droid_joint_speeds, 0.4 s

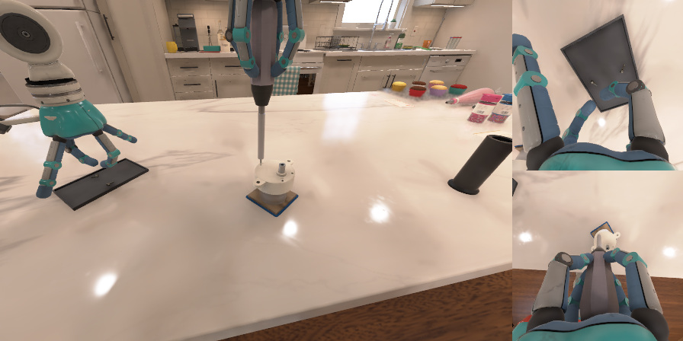R joints 107 34 -88 89 -71 79 19, 452 -38 225, 0 1 -100, -58 -81 -1, 25, tips 0 -17 122, 20 0 122, 0 21 122, -18 0 122. L joints 89 55 -107 90 -80 58 122, 501 278 47, 0 0 -100, 27 96 0, 13, tips 0 13 111, 96 0 109, 0 -13 111, -96 0 108. Torso joints 405. Base. Head -5 35. Camera 165 -7 254, 81 -7 -58, -8 -100 0

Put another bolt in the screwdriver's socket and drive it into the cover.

[-0.01, 0.00, 0.00, 0.00, -0.01, -0.01, 0.01, 0.92, 0.000, 0.000, 0.000, 0.000, 0.000, 0.000, 0.000, 0.000, 0.000, 0.000, 0.000, 0.000, 0.00, 0.00, 0.00, 0.00, 0.00, 0.00, 0.00, 0.90, 0.000, 0.000, 0.000, 0.000, 0.000, 0.000, 0.000, 0.000, 0.000, 0.000, 0.000, 0.000, 0.000, 0.000, 0.000, 0.000, 0.00, 0.00]
